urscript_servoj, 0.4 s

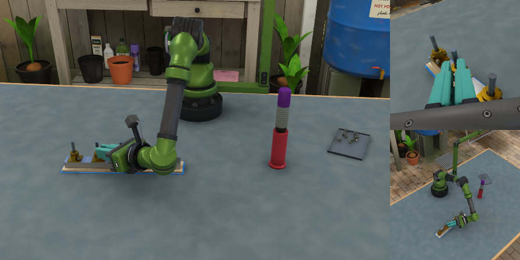R joints -2 59 -7 85 -89 108 -70, 378 -206 62, -49 -83 -27, -86 51 1, 8. Camera 1293 145 668, -86 -10 -50, -11 99 -1
servoj([-0.0389, 1.0265, -0.1304, 1.4879, -1.5471, 1.8877, -1.2141])
rq_move(233)

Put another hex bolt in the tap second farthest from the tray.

servoj([-0.0355, 1.0310, -0.1273, 1.4924, -1.5453, 1.8794, -1.2027])
rq_move(255)
